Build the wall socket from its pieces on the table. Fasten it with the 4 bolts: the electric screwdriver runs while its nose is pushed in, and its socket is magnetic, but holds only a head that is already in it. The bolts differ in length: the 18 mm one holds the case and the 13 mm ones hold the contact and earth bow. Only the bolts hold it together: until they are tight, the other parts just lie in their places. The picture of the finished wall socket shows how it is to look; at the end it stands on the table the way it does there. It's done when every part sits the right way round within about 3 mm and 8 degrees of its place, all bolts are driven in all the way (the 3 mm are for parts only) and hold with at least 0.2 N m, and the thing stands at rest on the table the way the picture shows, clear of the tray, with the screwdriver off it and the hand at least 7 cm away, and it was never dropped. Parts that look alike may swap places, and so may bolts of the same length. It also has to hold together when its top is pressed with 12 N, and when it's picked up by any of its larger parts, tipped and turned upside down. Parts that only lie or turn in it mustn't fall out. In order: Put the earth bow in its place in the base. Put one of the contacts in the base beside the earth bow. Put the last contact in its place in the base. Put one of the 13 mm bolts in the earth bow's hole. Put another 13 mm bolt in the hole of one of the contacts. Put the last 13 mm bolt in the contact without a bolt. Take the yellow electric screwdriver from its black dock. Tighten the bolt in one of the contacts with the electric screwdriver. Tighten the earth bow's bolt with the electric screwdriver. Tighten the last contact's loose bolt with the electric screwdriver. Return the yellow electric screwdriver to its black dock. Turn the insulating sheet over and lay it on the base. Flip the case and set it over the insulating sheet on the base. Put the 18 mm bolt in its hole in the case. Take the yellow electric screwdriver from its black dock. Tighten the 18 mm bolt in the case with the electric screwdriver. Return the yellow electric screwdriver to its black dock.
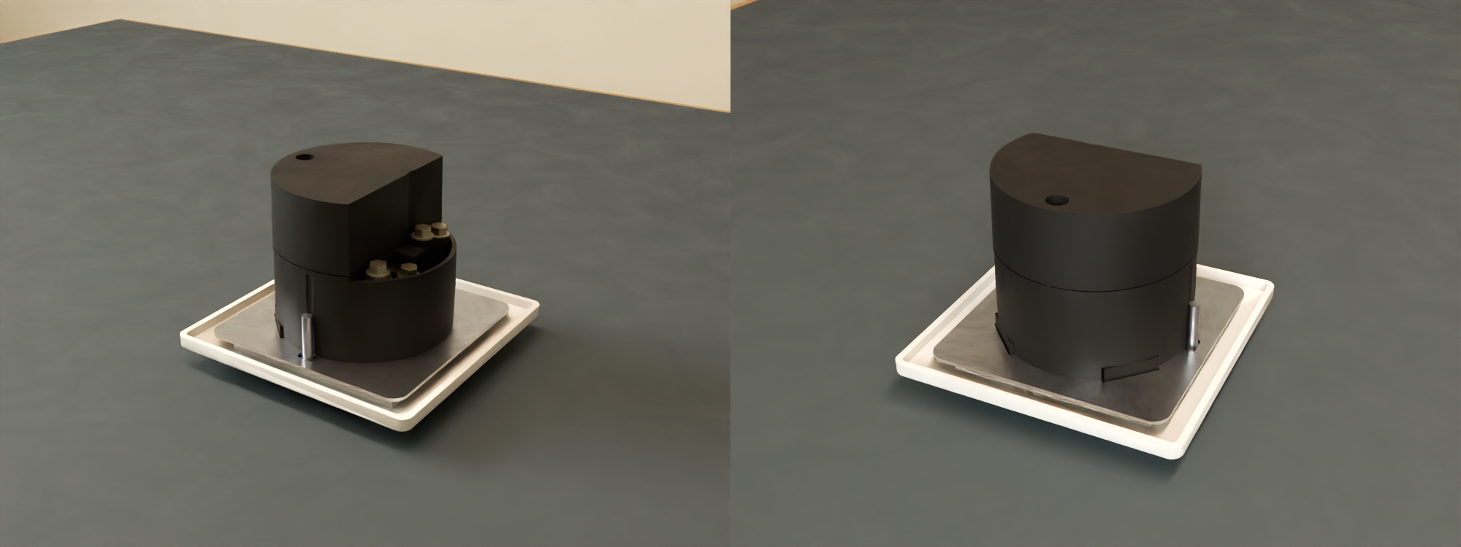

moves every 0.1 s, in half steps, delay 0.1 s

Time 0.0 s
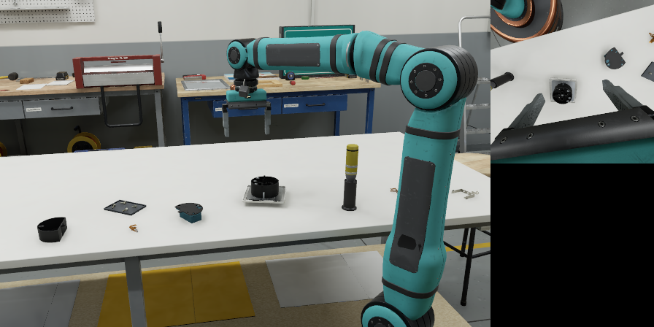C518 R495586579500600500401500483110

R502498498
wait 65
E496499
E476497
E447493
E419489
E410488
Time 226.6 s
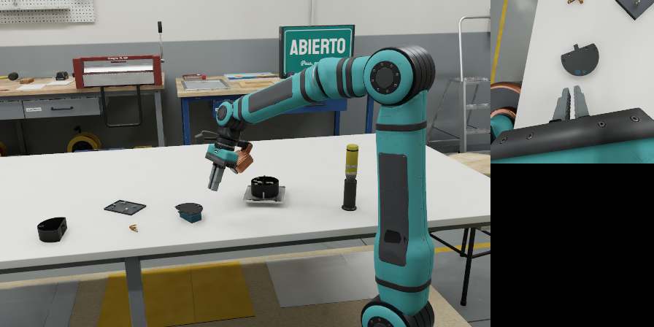C518 R466629576469593479442500581009

R403508429487456513500
R404510427487456512500
R408510425486456511500
R408510424487456512500
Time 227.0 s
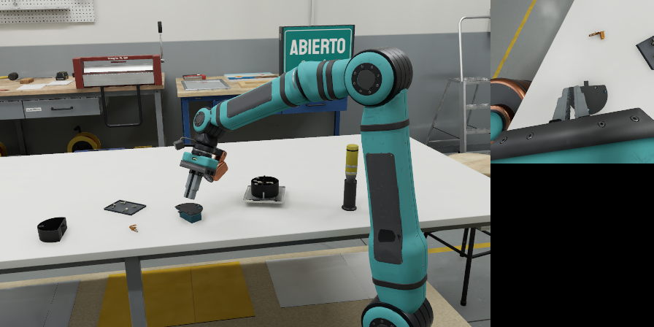C518 R449631564471589465423500564009

R411510425486456511500
R412510424485458510500
R413514423482458508500
R413518425483458506500
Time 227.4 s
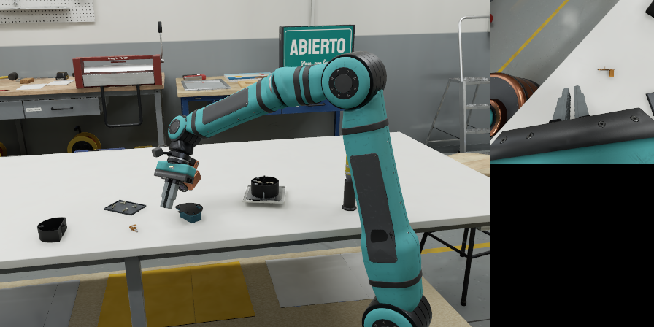C518 R432633550478583450408500540009

R415528430483458505500
R424536436485462505500
R444544450488470503500
R463548465492480502500
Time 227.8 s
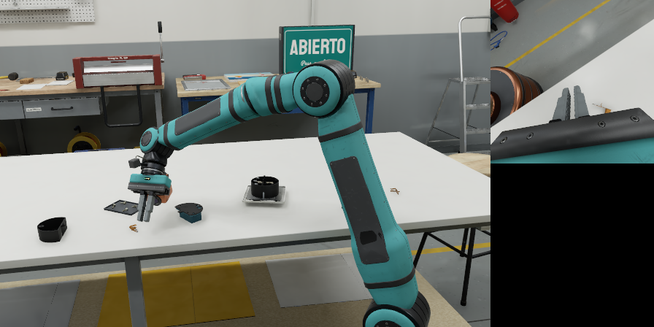C518 R419639540488578439402500518009

R482542481
R493530491
R500514498498500502500
hold
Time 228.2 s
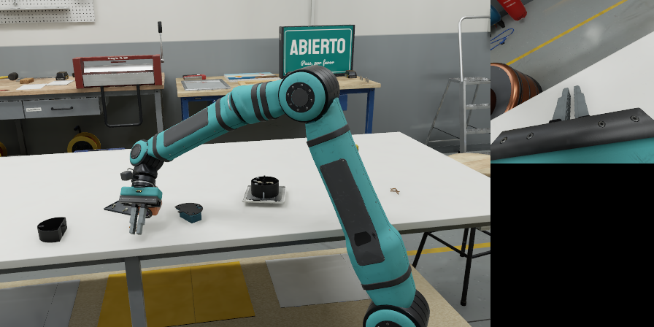C518 R416645537491577437401500514009

R502500500
hold
hold
hold
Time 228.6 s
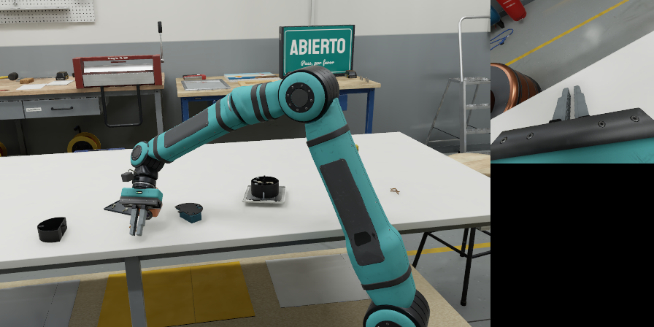C518 R416646537490577437401499514009

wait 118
R502492500
R502484500500500500540
R509474507502502500540
R518464516504506499540
R539462535510512499540
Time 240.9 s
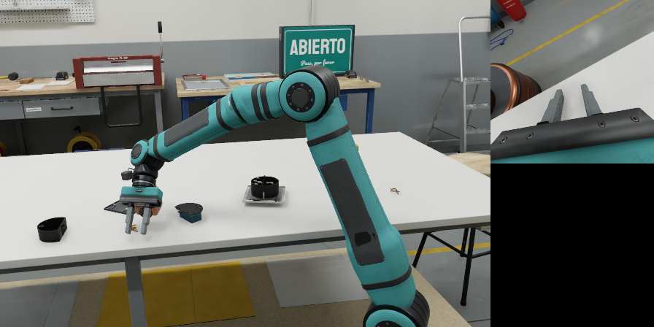C518 R416644538490577437401499514045

R563468553514520498540
R583476571517526495526
R596484580521532494500
R601488584523534492500
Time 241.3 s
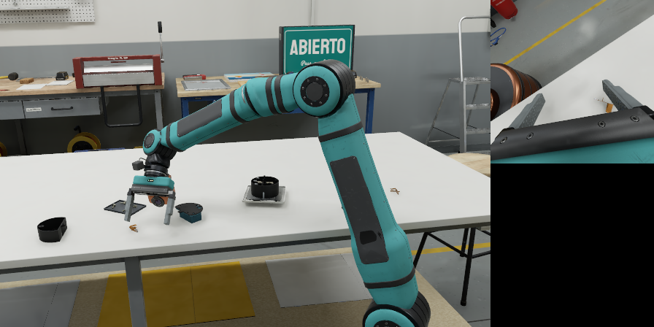C518 R427639547485582444403500526110

R604490584522534491500
R610490582522534490500
R612488582521532489500
R613486579521532488500
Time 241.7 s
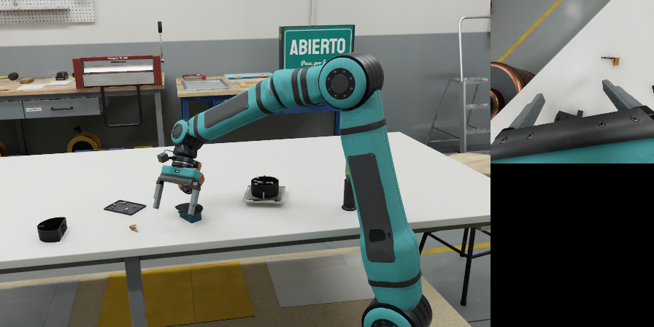C518 R442637560479588457410500543110

R609484580522534486500
R605486579521534485500
R604486580521534484500
R604486580518534484500
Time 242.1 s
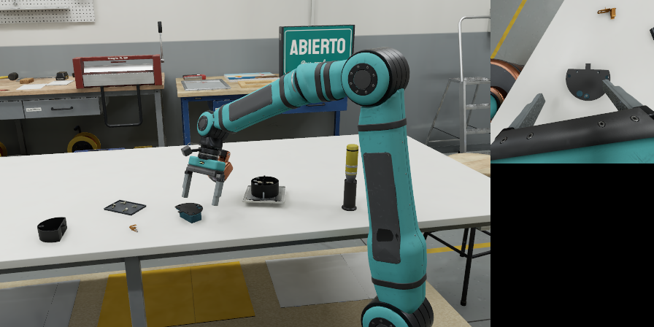C518 R460635573479593471420500559110

R607486583517534483500
R608486583518534481500
R606490583517534480500
R608490584516532479500
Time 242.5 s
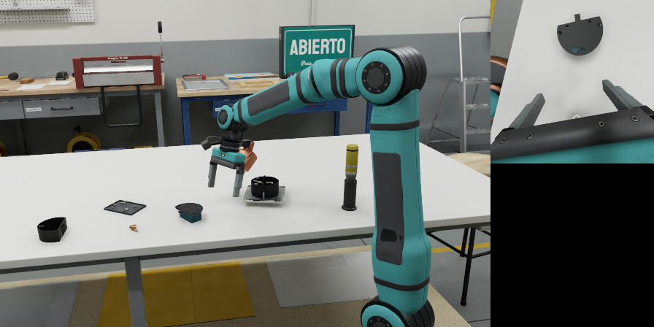C518 R480633589484598486435500576110

R610488587514532480500
R610486586513532479500
R607486581512532479500
R592488565510526483500
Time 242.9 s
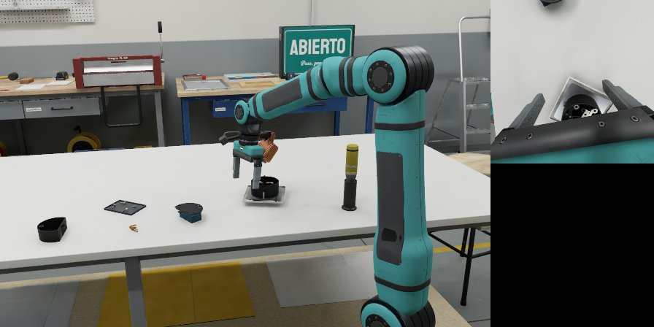C518 R498631603493600496450500587110

R571490545508520486500
R545492526504512491500
R523496513502506495500
hold
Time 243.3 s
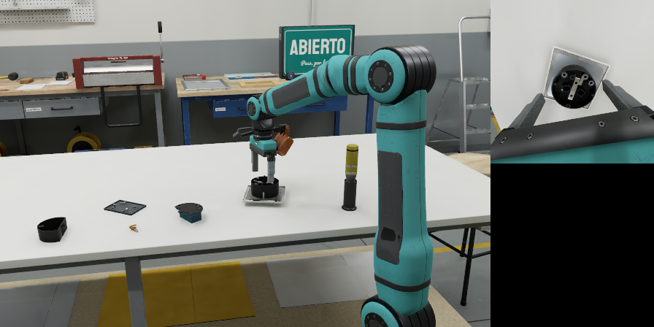C518 R508630611499600500460500592110

hold
hold
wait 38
R503500499
R503504499
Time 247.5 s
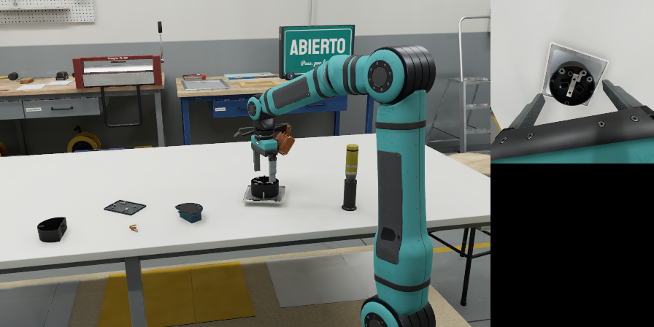C518 R509630611501600500461500592110

R504514500
R505526498502500501500
R505532498
R504532495
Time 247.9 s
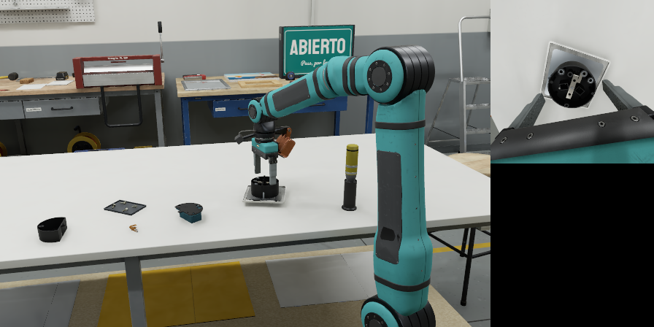C518 R510633611500600500461500592110

R503524497
R503516499
R502508501
hold
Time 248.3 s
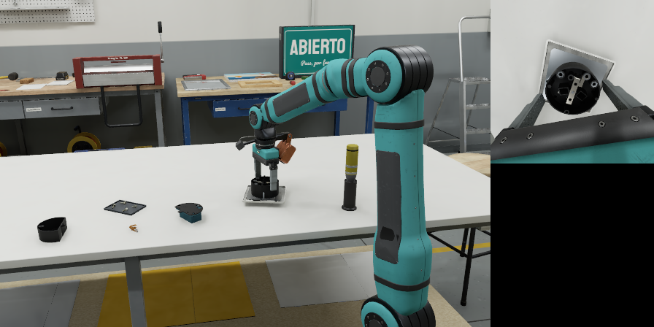C518 R510638611500600501461500592110

R501498498
R501496498500502500495
hold
hold
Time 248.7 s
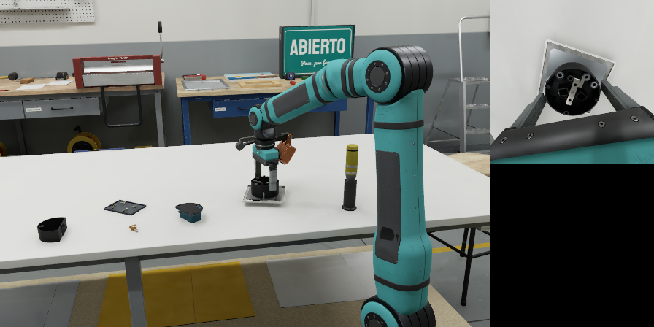C518 R510638611500600501461500592105

hold
R501498498502500501460
R501498498502500501460
R502498496500500500490
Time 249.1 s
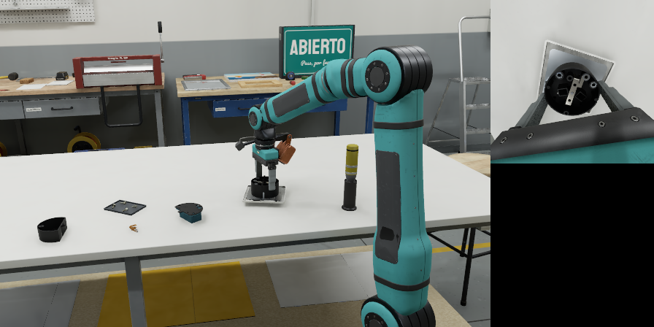C518 R510638611501600501462500592094

R503498499500500500490
R503498499500500500490
R503496499
R503492497
R503488497
R502484496
R501482498
R501482498
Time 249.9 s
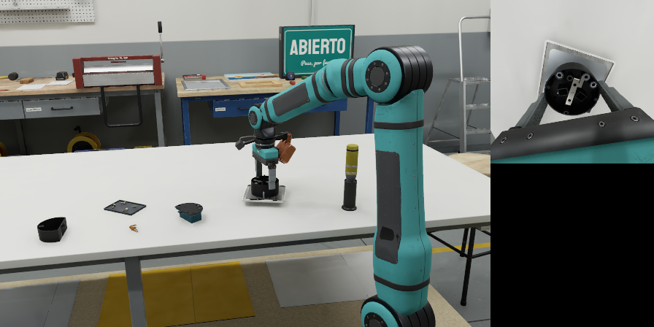C518 R510637611501600501462500592094

R500486500
hold
hold
hold
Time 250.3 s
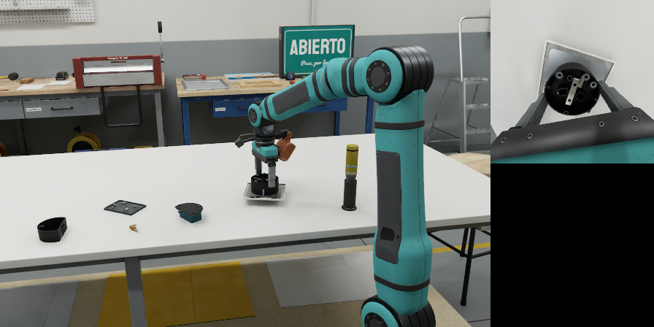C518 R510636611501600501462500592094

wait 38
R503494499499504502500
R503492499501510503500
R503490499502520501500
R503492499500526500500
R503498499500524500500
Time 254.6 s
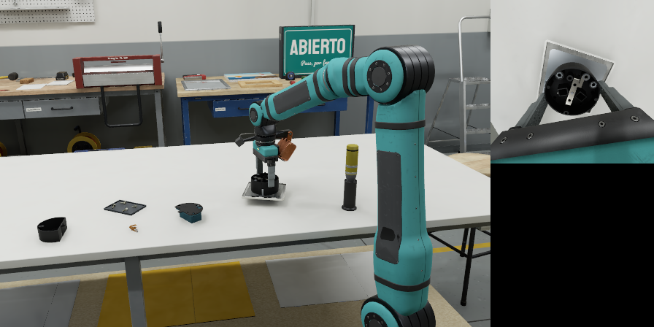C518 R510635611500600501468499595094

R504504499500518500500
R504510499
R502512499
R502510498
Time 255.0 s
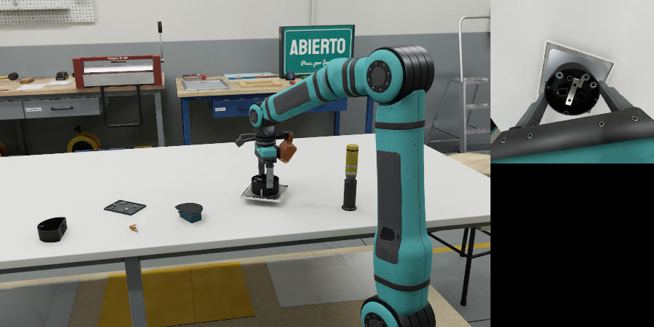C518 R510637611500600501478499598094

hold
R502498498
hold
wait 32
R502498498500500502514
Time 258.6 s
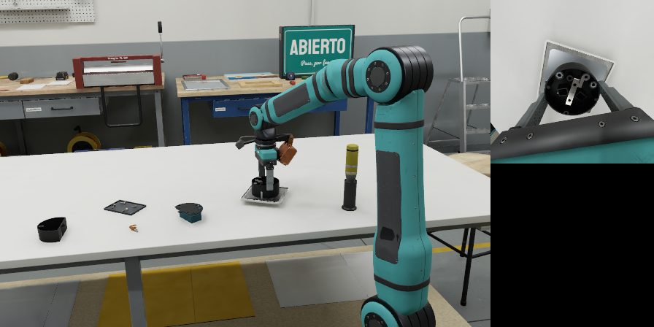C518 R510638611500600501478499598094

hold
hold
R500498500500500500500
hold
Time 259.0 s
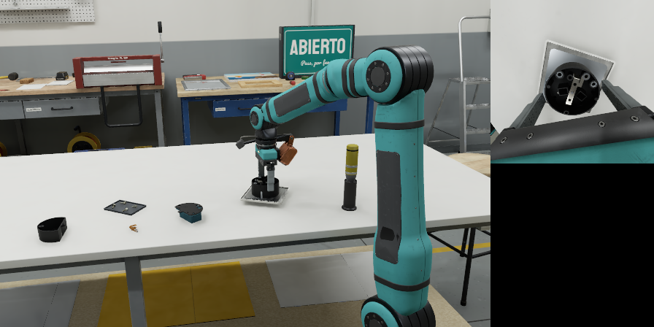C518 R510638611500600501478499598108

R500490498
R502480498
R506460501
R510444508
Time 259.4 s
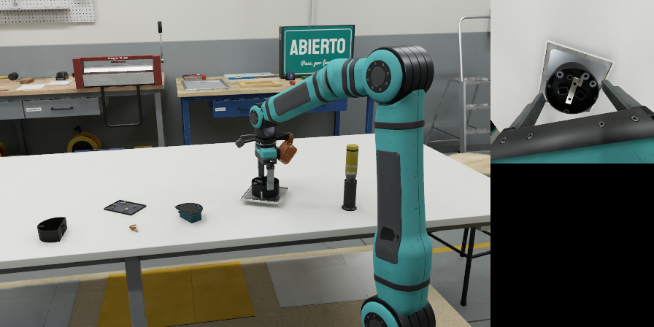C518 R510636611500600501478499598108

R529438525500502502500
R551438546500504502500
R579452560499506504500
R600466568499508506460
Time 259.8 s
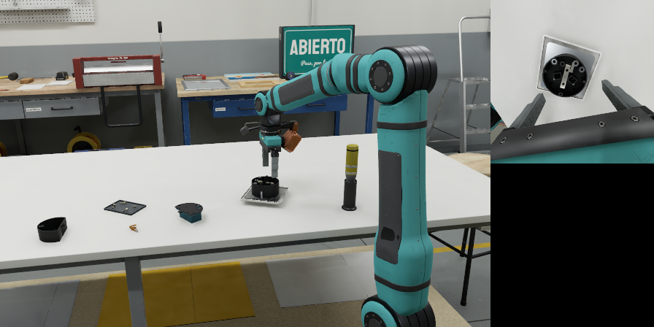C518 R517626618499600501480499598108

R614480560499508506460
R623486548499510506460
R628494533501510506460
R634500522501510506460
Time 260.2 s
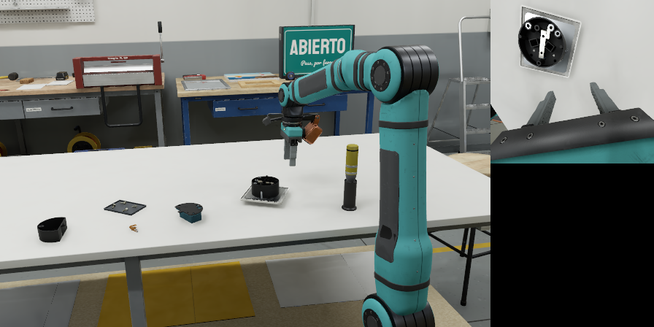C518 R534623627495600500484500599056

R638508513501510506464
R640512507499510506500
R640518505499510506500
R638520505499510506500
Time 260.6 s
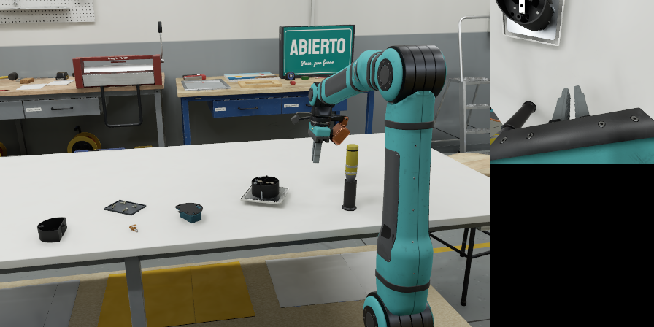C518 R557625629490600500490499599010

R636518506499510506500
R632516504500510506500
R630516500500510506500
R630520496502510506500
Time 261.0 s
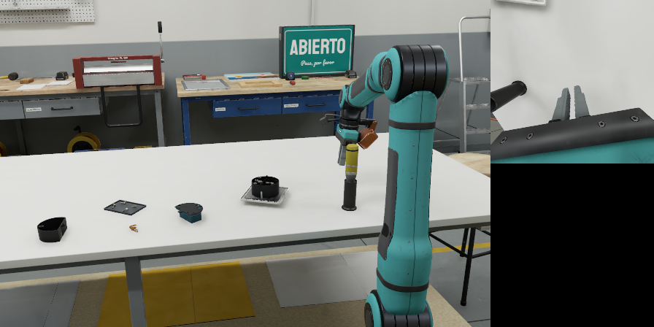C518 R580628631486599500496500600010

R630522492502510506500
R632526488502510506500
R632534479500510504500
R628542467500508504500
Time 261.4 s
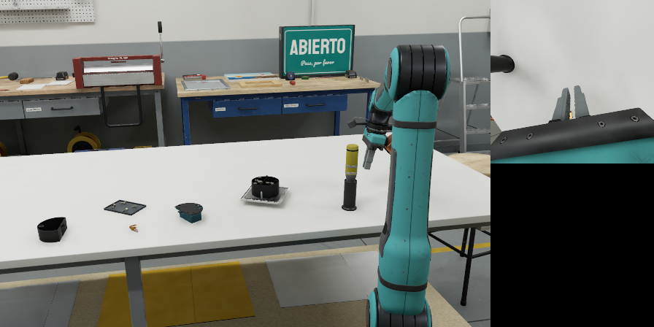C518 R602632630481598501502499600010

R617548451500508504500
R602550440500506504500
R577544442500506502500
R555532455
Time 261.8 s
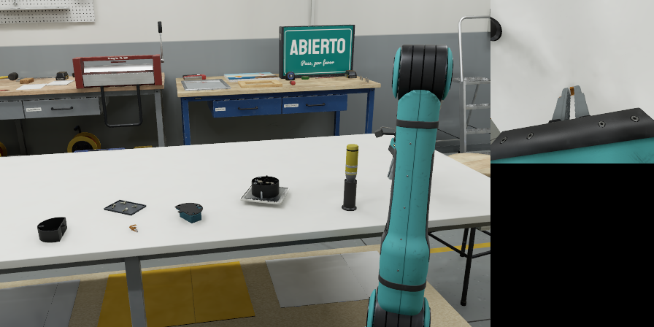C518 R622640622478598502506499600010

R530518472500502500500
hold
R504502494
hold
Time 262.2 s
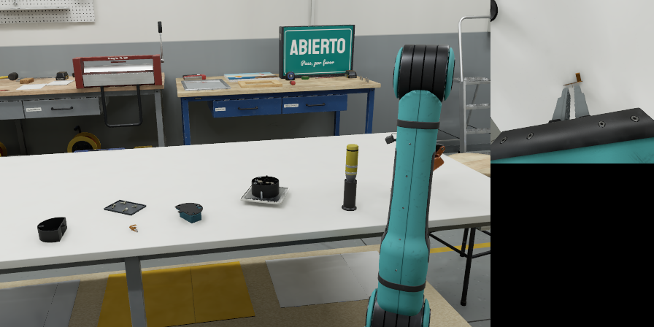C518 R627644617477597503507499600010

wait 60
R500500498
R500504498
R502510498
R504516496
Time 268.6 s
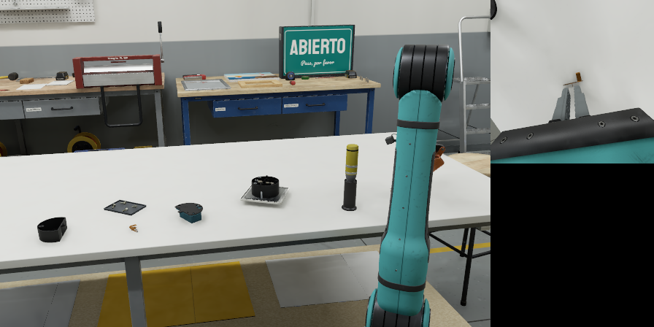C518 R627644617478597502507499600010

R504522496500500498500
R502524498
R498520498
R494514498
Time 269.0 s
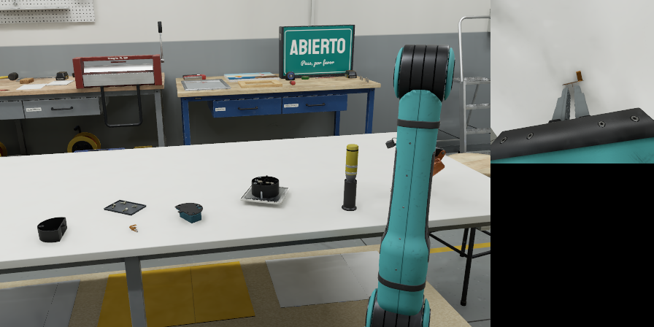C518 R628648617478598502507499600010

R494508496
R494504498
hold
hold
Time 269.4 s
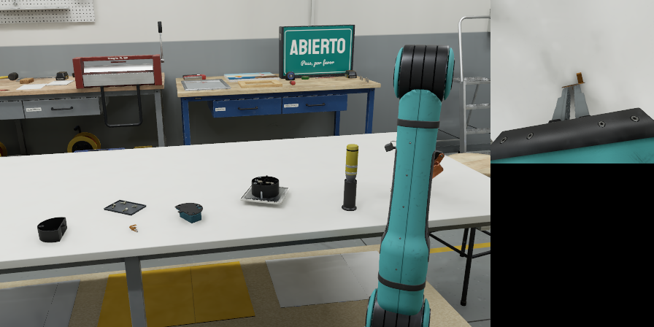C518 R627650617478598502507499600010

R498498498500500500503
R498498498500500500503
R498498498500500500495
hold
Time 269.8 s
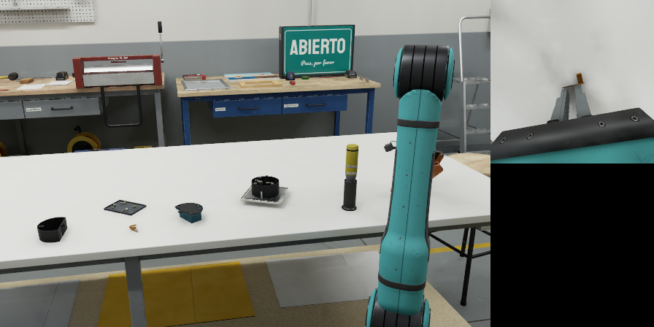C518 R627650617479598502507499600010

R500498498500500500495
hold
hold
R500492498
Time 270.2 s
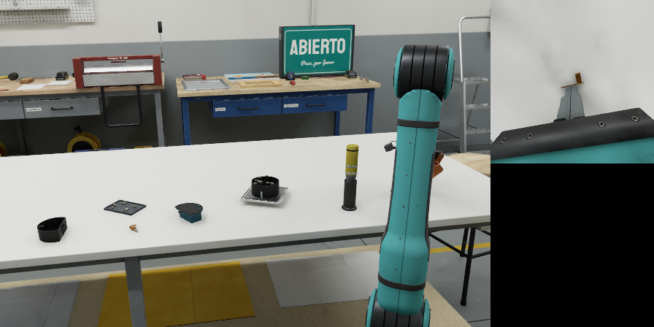C518 R627650617478598502507499600000

R500482498
R498468498
R498460498
R498460498
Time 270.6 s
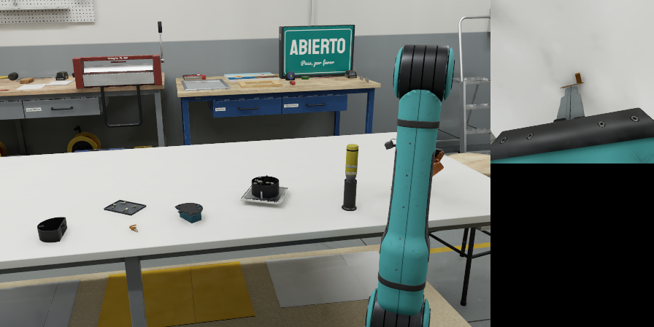C518 R627646617478598502507500600000

R500468500
R500480498
hold
hold
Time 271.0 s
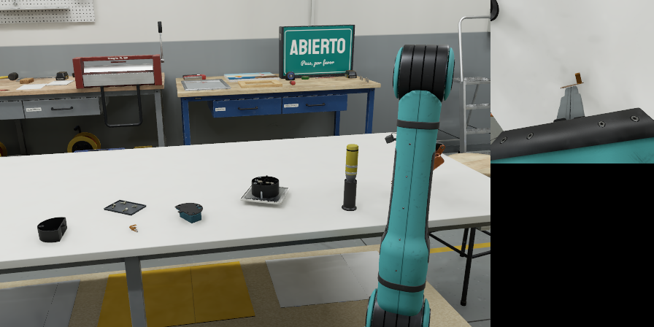C518 R627643617479598502507500600000

hold
hold
hold
hold
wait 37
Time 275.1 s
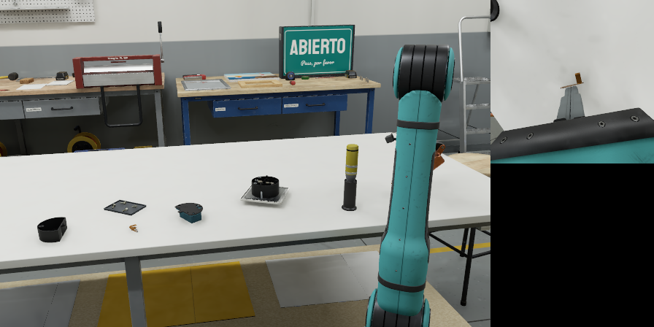C518 R627643617478598502507500600000

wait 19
R498494500
R494486504500494498500
R487472511500488496500
R477452522499478492500
R469434529501468488500
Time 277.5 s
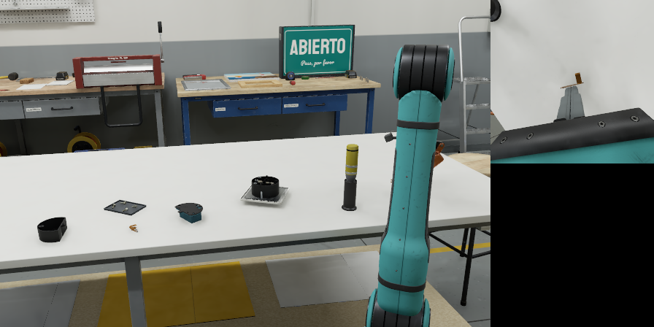C518 R626640618480598501503500600000

R465426533502460484500
R461426531503456484500
R459432530504456484500
R457438527505456485500
